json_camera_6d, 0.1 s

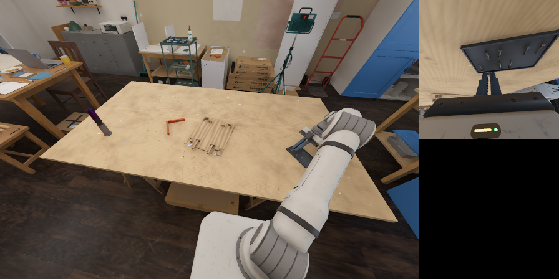R 504 50 815, -59 68 45, 33 70 -63, 6. Base. Head 10 48. Camera 675, 0 -67 -74
{"arm": {"position": [0.504, 0.050, 0.815], "rotation": [0.740, 0.224, 0.634, 0.328, 0.702, -0.631], "gripper": 0.006}, "base": [0.000, 0.000, 0.000], "head": [0.182, 0.836]}

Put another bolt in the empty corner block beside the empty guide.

{"arm": {"position": [0.455, 0.041, 0.814], "rotation": [0.805, 0.170, 0.569, 0.317, 0.686, -0.655], "gripper": 0.000}, "base": [0.000, 0.000, 0.000], "head": [0.182, 0.836]}
